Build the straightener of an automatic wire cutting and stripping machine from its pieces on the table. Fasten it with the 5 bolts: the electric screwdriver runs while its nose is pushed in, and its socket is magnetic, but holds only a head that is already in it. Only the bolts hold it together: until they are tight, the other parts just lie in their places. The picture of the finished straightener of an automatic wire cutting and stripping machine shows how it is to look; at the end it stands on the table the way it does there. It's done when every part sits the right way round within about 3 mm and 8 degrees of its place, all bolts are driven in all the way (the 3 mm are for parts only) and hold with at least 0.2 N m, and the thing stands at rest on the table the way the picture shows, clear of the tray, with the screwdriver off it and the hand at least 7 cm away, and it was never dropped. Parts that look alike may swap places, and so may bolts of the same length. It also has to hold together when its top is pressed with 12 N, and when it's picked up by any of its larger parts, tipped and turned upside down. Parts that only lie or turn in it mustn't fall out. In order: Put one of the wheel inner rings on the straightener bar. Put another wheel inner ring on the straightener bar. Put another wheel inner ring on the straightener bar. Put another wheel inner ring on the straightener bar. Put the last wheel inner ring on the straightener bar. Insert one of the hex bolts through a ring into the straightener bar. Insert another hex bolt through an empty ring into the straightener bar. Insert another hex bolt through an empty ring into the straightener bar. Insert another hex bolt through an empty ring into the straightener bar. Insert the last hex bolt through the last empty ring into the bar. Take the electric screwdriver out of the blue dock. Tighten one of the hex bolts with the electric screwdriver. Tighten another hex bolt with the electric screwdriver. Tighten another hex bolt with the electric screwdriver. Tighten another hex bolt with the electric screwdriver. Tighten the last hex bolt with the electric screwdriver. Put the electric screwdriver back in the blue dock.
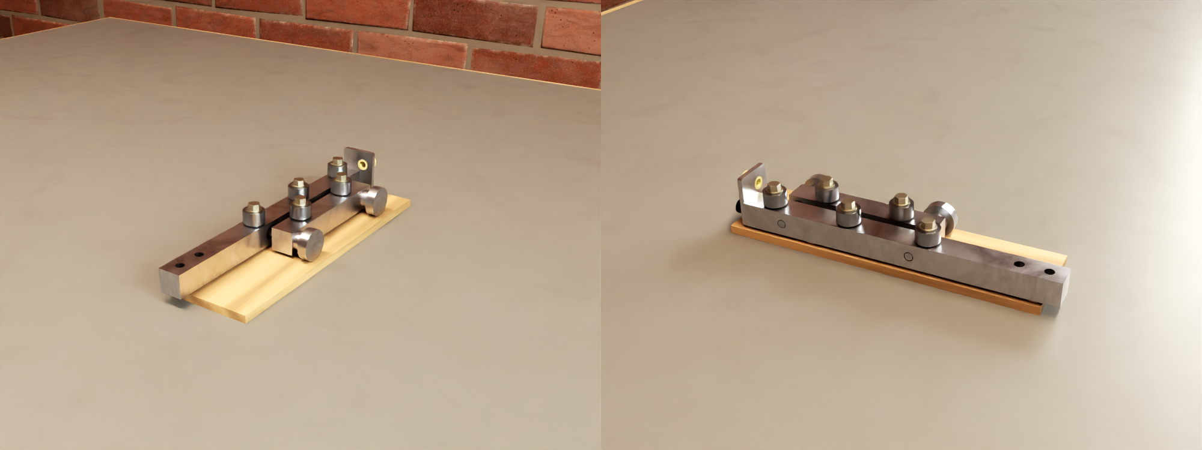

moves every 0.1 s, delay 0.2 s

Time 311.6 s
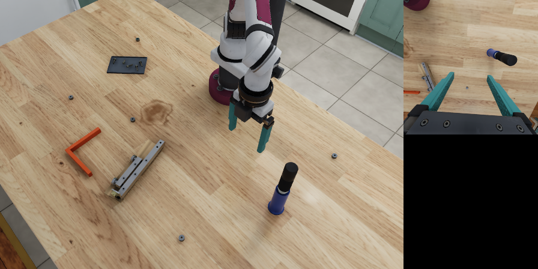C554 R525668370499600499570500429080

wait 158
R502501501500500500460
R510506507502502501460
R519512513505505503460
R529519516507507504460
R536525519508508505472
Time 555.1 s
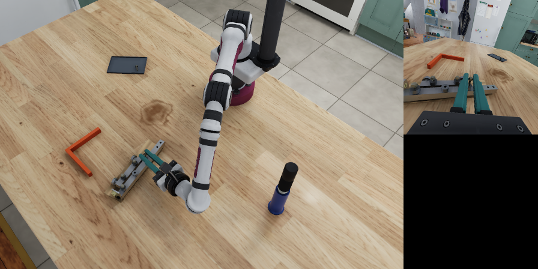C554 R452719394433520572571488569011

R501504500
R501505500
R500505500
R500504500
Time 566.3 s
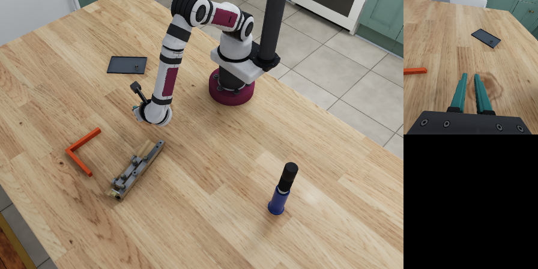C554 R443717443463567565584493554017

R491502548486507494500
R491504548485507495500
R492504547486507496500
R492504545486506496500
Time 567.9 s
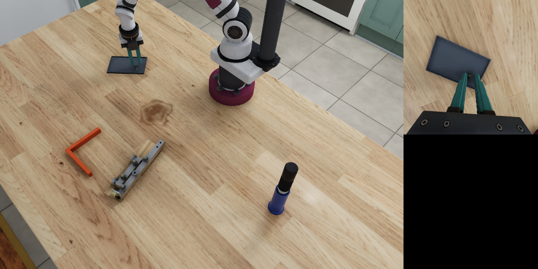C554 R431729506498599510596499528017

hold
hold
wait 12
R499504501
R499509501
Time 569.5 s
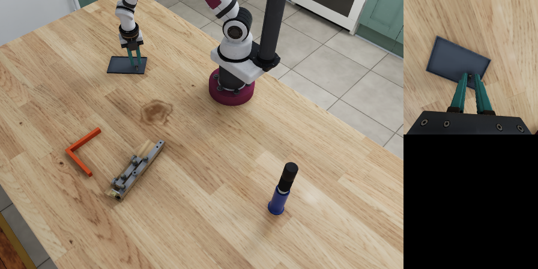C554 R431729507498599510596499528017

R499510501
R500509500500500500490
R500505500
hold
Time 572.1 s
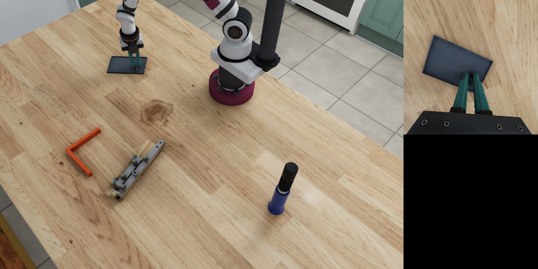C554 R431733507498599510596499528011

R502476473510494502500
R503479461512492503500
R505483455513491504500
R506486453513491505500
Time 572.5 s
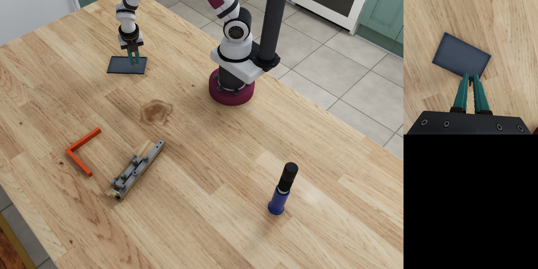C554 R431723500493598520594499534011

R505488450513491506500
R505489449513491506500
R504491450513490507500
R504494452513490507500
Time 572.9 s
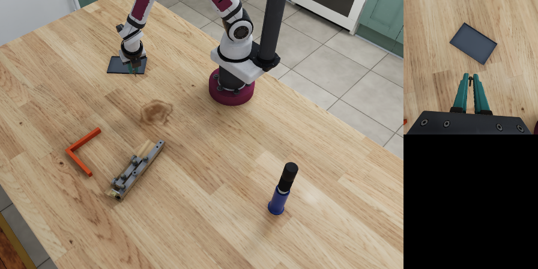C554 R434716480481590538589499546011

R505497451513490508500
R505498450513490509500
R505497451512490509500
R506497451512490509500
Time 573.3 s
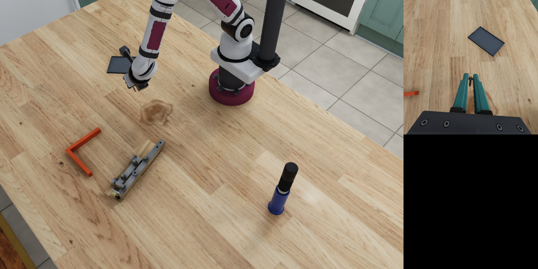C554 R436713458464578552581498559011

R505497451512490510500
R505498451511490511500
R506500450511490511500
R507501449511490511500
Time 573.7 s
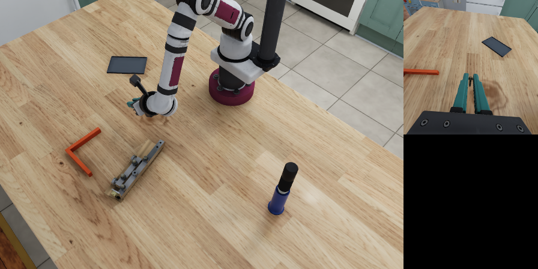C554 R439711436445560558572498570011

R506501449510490512500
R505502448510489513500
R504503446509489513500
R504504446509489513500
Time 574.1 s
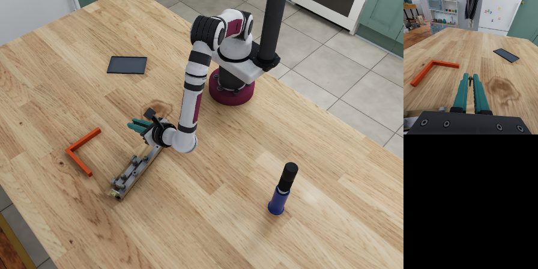C554 R442711414428539557562498579011

R505506450508490512500
R504507457506491510500
R503510467505493508500
R502512478504494506500
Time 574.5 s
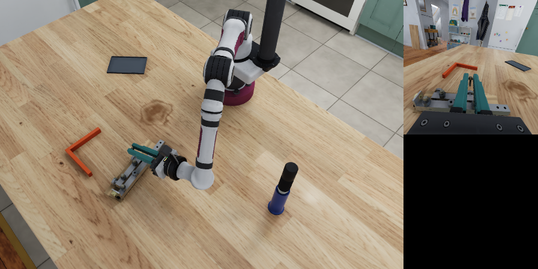C554 R444712393416520551552498586011

R500511490
R499509497
R500507500500500500500
R500505500
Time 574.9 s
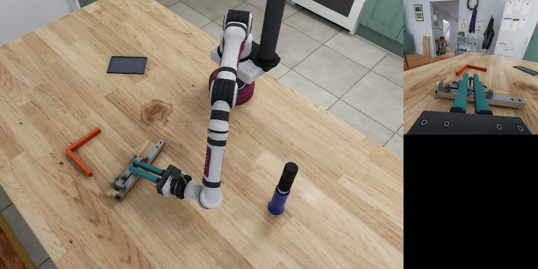C554 R445716381410507544544498590011

hold
hold
hold
hold
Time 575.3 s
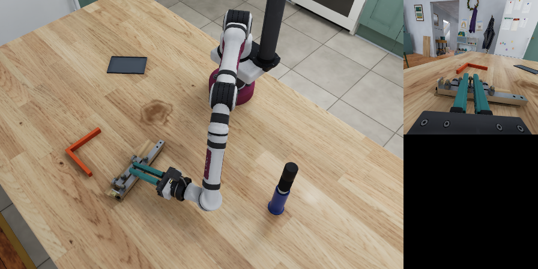C554 R445718381410507544544498590011

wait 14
R500501500
R500502500
hold
R500501500
R500502500
hold
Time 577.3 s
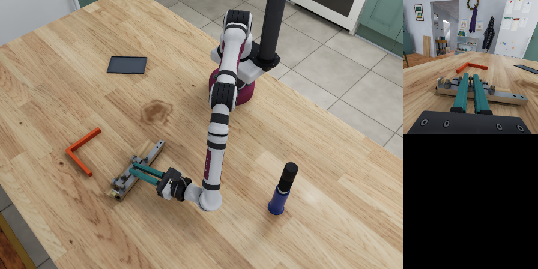C554 R445719380410507544544498590011

hold
hold
R500500501
R499500501
R499501500
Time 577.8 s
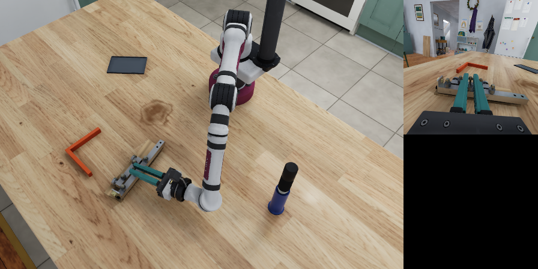C554 R445719380410507544544498590011

hold
hold
R501501500
R500503500
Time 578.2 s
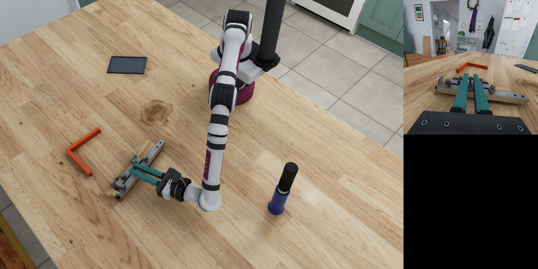C554 R445719381410507544544498590011

R500505500
R500505500
R500504499
R500503500
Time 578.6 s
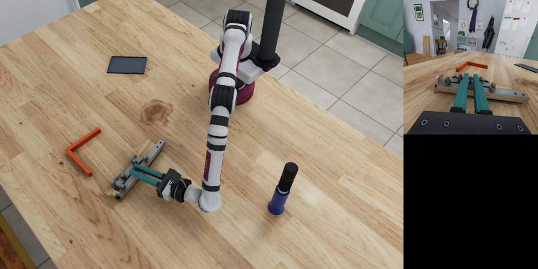C554 R445721381410507544544498590011

R500503500
hold
hold
R500501500
